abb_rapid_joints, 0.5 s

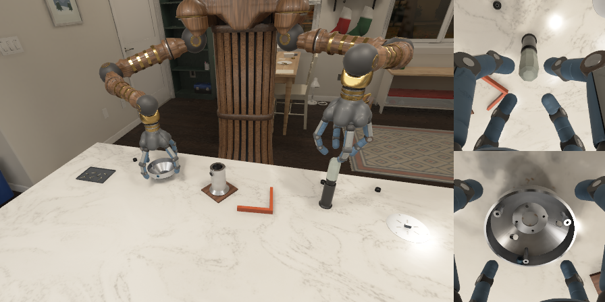R joints 64 76 -103 117 71 -85 -15, 574 -297 822, 0 0 -100, 34 94 0, 158, tips 0 -90 179, 88 0 179, 0 88 179, -88 0 179. L joints 64 85 -84 102 87 -97 -52, 666 402 1004, 0 0 -100, 0 100 0, 61, tips 0 40 179, 40 0 179, 0 -40 179, -40 0 179. Torso joints 296. Base. Camera 1384 189 1434, -83 -18 -53, -19 98 -5
T_ROB_R: MoveAbsJ [64.1,75.8,-103.1,116.8,71.4,-85.1,-15.2], vmax, fine, tool0;
T_ROB_R: g_MoveTo 158.5;
T_ROB_R: Set_thumb [0.0,-89.7,179.0];
T_ROB_R: Set_index [88.3,-0.1,179.0];
T_ROB_R: Set_middle [0.0,88.4,178.9];
T_ROB_R: Set_ring [-88.4,-0.1,178.9];
T_ROB_L: MoveAbsJ [63.8,85.3,-83.9,102.4,86.8,-96.9,-51.9], vmax, fine, tool0;
T_ROB_L: g_MoveTo 61.1;
T_ROB_L: Set_thumb [0.0,40.4,178.8];
T_ROB_L: Set_index [40.3,0.0,178.7];
T_ROB_L: Set_middle [0.0,-40.3,178.7];
T_ROB_L: Set_ring [-40.3,0.0,178.7];
Set_torso [296.4];
Set_base [0.0,0.0,0.0];

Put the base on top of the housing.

T_ROB_R: MoveAbsJ [64.0,75.0,-104.0,116.2,70.2,-84.5,-15.4], vmax, fine, tool0;
T_ROB_R: g_MoveTo 147.8;
T_ROB_R: Set_thumb [0.0,-85.1,179.0];
T_ROB_R: Set_index [80.5,-0.1,178.9];
T_ROB_R: Set_middle [0.0,80.6,178.9];
T_ROB_R: Set_ring [-80.6,-0.1,178.9];
T_ROB_L: g_MoveTo 61.3;
T_ROB_L: Set_thumb [0.0,40.5,178.7];
T_ROB_L: Set_index [40.9,0.0,178.6];
T_ROB_L: Set_middle [0.0,-40.9,178.6];
T_ROB_L: Set_ring [-40.9,0.0,178.6];
Set_base [0.1,0.1,0.0];
